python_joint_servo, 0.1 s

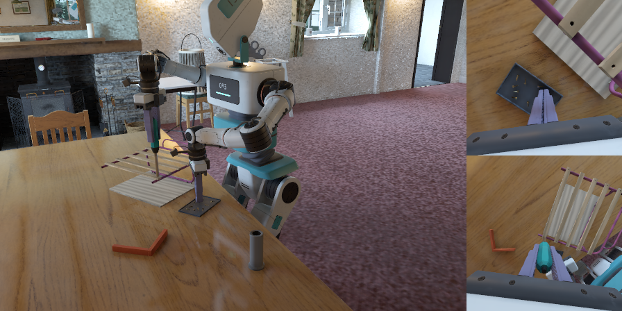R joints 111 -2 -95 62 -69 95 -56, 488 48 1037, 0 0 -100, -87 -50 0, 28. L joints 77 34 -99 118 -108 80 -116, 350 107 775, 0 0 -100, -37 -93 0, 2. Torso joints 331. Base. Camera 1086 1335 1477, -56 -76 -35, -80 60 -2
right.servo_j([1.933, -0.036, -1.662, 1.074, -1.201, 1.659, -0.984])
right.gripper.move(0.028)
left.servo_j([1.337, 0.602, -1.736, 2.056, -1.885, 1.403, -2.028])
left.gripper.move(0.002)
torso.move(0.331)
base.move(0.000, 0.000, 0.000)

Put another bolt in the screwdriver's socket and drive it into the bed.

right.servo_j([1.934, -0.020, -1.660, 1.103, -1.202, 1.649, -0.971])
right.gripper.move(0.000)
left.servo_j([1.334, 0.602, -1.737, 2.055, -1.887, 1.400, -2.028])
left.gripper.move(0.000)
